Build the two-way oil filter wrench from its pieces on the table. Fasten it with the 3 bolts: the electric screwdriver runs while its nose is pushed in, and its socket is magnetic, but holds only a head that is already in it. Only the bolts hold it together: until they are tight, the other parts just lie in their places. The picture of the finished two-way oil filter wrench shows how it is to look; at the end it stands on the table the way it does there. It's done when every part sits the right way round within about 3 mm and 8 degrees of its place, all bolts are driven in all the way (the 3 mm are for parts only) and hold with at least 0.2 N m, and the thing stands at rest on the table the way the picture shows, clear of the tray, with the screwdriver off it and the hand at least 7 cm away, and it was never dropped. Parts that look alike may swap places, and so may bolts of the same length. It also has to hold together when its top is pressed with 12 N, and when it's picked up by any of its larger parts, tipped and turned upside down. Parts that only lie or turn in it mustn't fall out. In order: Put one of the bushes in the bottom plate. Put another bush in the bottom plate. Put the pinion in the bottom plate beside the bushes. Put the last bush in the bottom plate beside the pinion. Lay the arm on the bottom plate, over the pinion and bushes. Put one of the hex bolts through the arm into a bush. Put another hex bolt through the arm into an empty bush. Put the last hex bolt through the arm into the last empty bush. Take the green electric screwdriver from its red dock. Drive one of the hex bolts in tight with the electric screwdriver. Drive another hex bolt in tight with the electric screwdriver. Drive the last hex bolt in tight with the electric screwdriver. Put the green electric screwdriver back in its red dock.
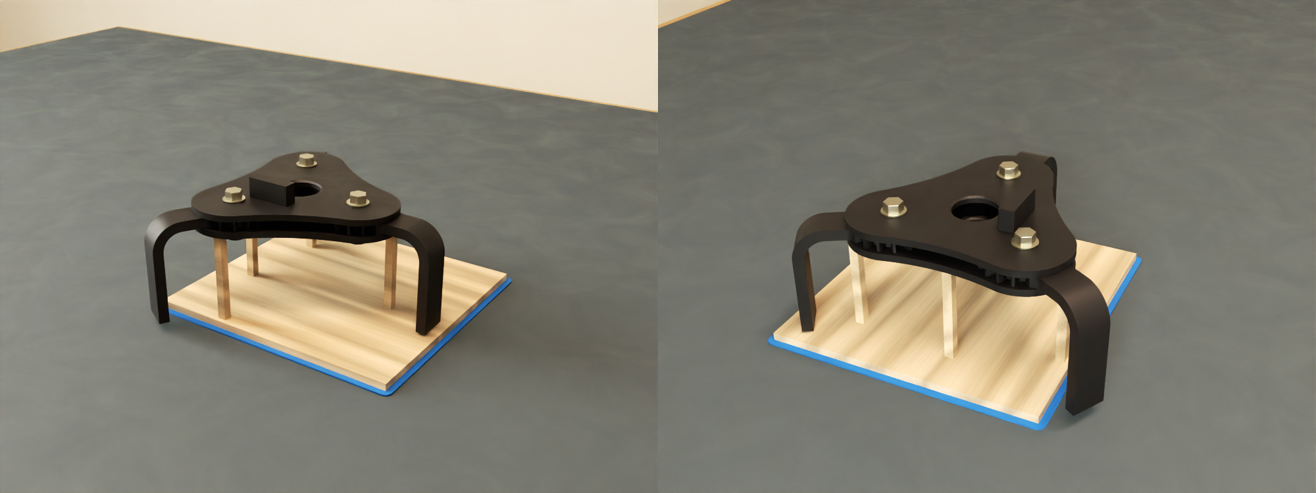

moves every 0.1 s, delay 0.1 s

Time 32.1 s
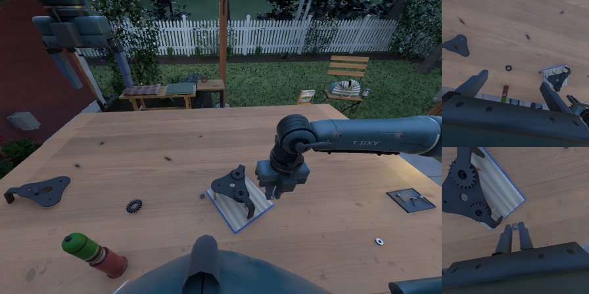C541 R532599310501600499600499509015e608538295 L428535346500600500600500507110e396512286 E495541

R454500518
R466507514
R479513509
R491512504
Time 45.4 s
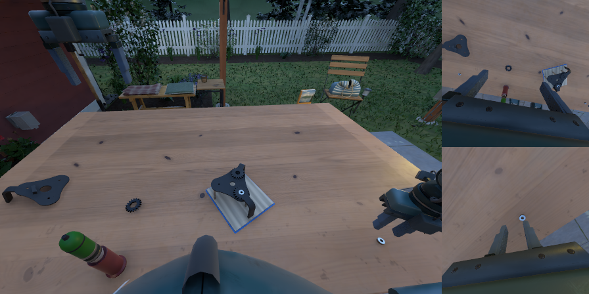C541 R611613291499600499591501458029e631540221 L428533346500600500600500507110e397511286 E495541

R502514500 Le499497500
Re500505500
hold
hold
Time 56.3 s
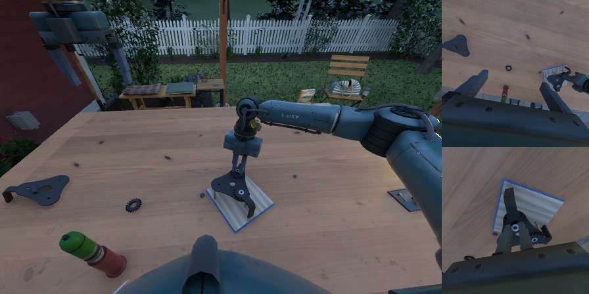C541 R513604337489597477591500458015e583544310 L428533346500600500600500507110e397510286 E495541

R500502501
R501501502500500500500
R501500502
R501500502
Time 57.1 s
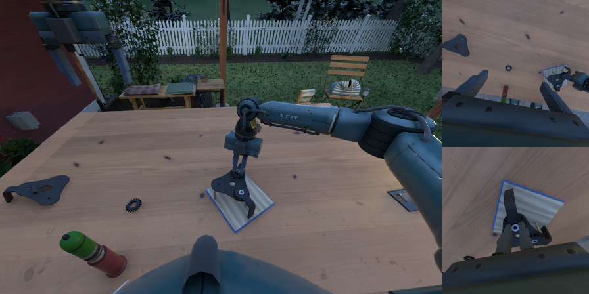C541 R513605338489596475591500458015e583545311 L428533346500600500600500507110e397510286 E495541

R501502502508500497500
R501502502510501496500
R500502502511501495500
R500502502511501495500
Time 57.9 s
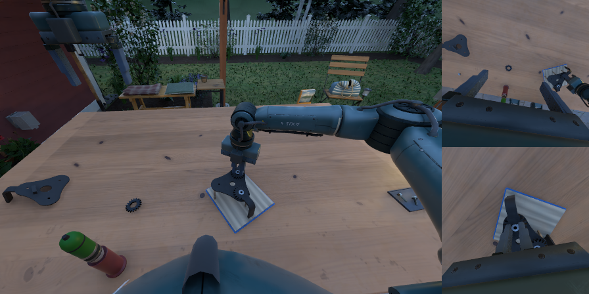C541 R513606337499600499591500458015e583541310 L428533346500600500600500507110e397510286 E495541

hold
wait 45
R500500500500500500515
R500500500500500500507
hold
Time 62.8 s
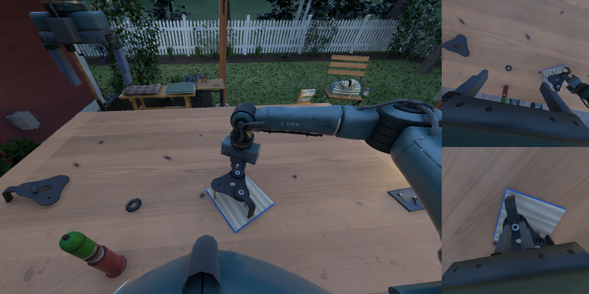C541 R513606337499600499591500458022e583541310 L428533346500600500600500507110e397510286 E495541

R500493500 L500504499
R502483500500500499506 L500510497500500500494e495500494
R514478499500501499500e512485495 L499519493e489499488
R531481497500503500512 L498529489500500500491e483503486
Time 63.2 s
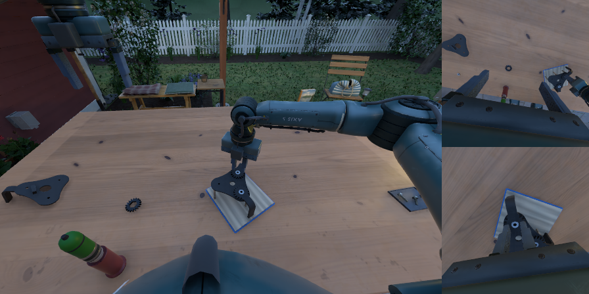C541 R516600337500600499590499457028e585537309 L428537344500600500600500507104e395509284 E495541

R543484496500505500500 L498537487
R548487495500505500507 L498544486500500500494
R549489496500505500500 L498546485
R549490496500505500506 L498546484500500500494
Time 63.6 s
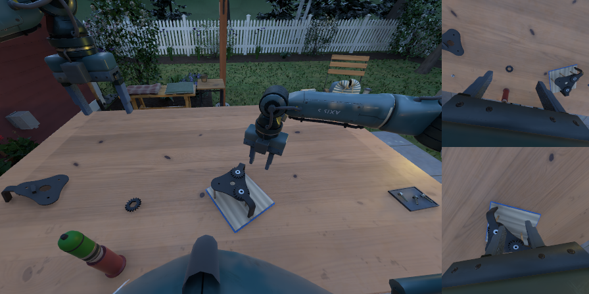C541 R533594335500600500587500452041e598534303 L427552339500600501600500507092e388514280 E495541

R549493495499505500500 L498545484e484517488
R549495494499505499506 L498545484500500499494
R550496494500505499500 L497545484
R550497495500505500507 L497546484499500500495
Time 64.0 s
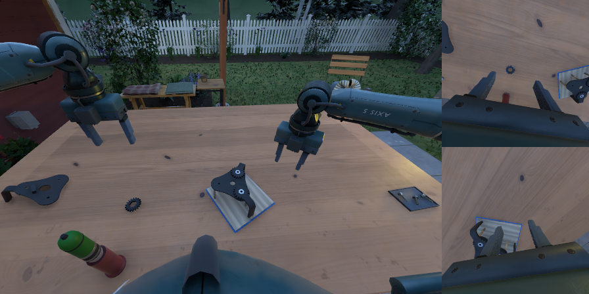C541 R554591333500600499584500445053e613534290 L426572332500600501600500507080e380522275 E495541

R551499496500505500500 L498546484
R551500496500505499506 L498546485500500500494e492514491
R550500496500505499500e517501469 L498546485
R550501495500505500506 L498546484500500500496
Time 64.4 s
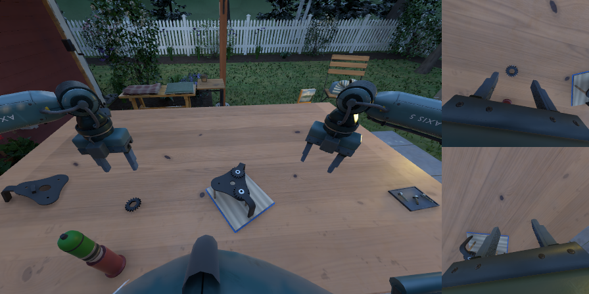C541 R575590331499600500579500439066e623536275 L425591326500600501600500507069e376530270 E495541

R550502495499505500500 L498544485
R550503495499504499506 L499542487
R551503496500505499500 L499536491
R551503495500505500505 L499528496
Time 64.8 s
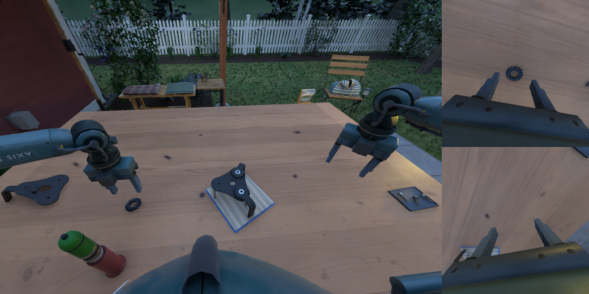C541 R597592329499600499575500434078e629537263 L424611320500600500600500507065e374536268 E495541

R550504495500505500500 L500517499
R550505496500505499504 L500507500
R550506496500505499500
R550507495500505500500
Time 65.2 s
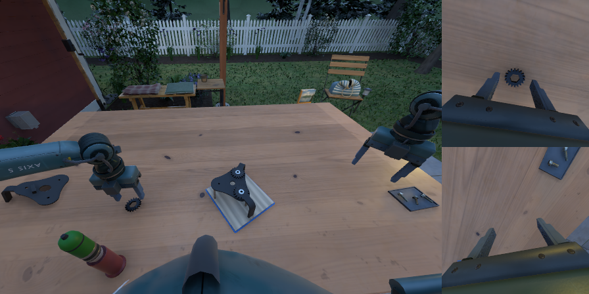C541 R618593327499600499570500428087e631539254 L424617319500600500600500507065e374540268 E495541

R550509495500505500500
R549511495500505499500 L500500500
R549512495500505499500
R548514496500505499503
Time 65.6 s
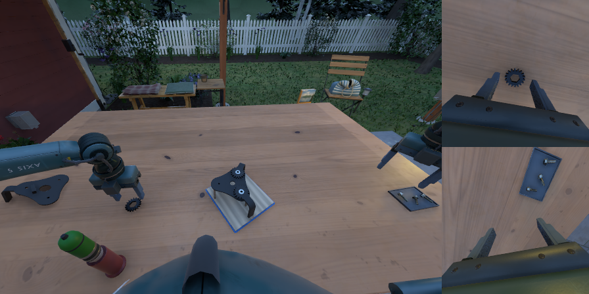C541 R642598325499600499563500423087e632540251 L424617319500600500600500507065e374540268 E495541

R547516496500505499500
R546517496500504499500
R538517496500504500500
R525516498
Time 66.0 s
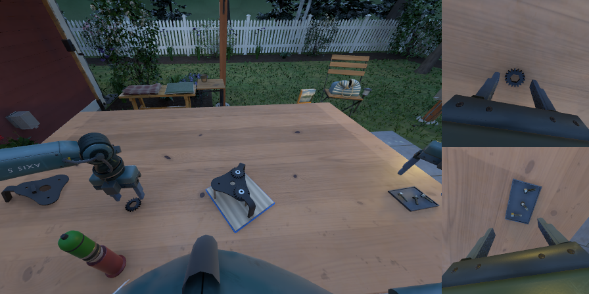C541 R661605323499600499558500419090e631541256 L424617319500600500600500507065e374540268 E495541

R513511499501501499500
R504505500
hold
hold
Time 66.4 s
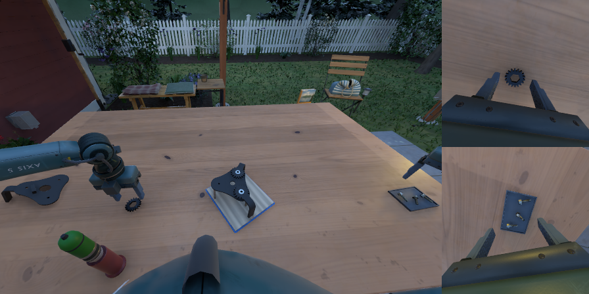C541 R665608322499600500557500418090e630541257 L424617319500600500600500507065e374540268 E495541

hold
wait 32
L500501500500501500500
L501506498500505500500
L501512496500509500500
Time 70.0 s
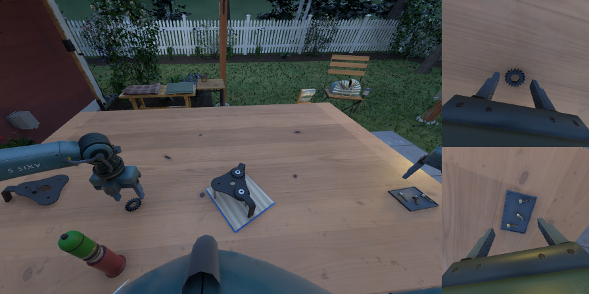C541 R664608322499600500557500418090e630541257 L424617319500600500600500506065e374540268 E495541

L501515496500509500500
L501515497500506500500
L501509499
L500503500
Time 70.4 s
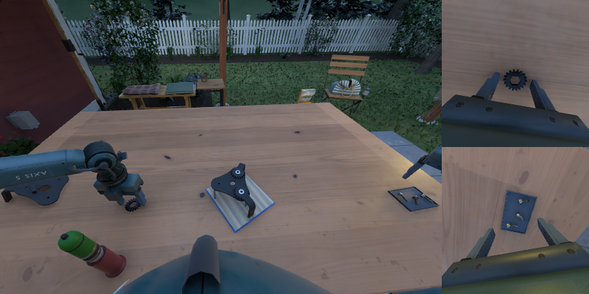C541 R664608322500600500557500418090e630541257 L425623318500600500600500495065e374542269 E495541

hold
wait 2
L500501500
L500502500
L500503500
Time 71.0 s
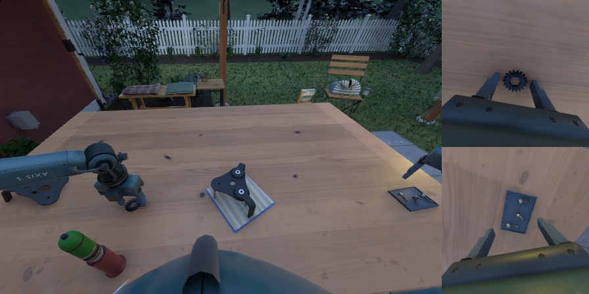C541 R664608322499600500557500418090e630541257 L425624318500600500600500495065e374542269 E495541

L500504500
L500504500
L500500500
hold
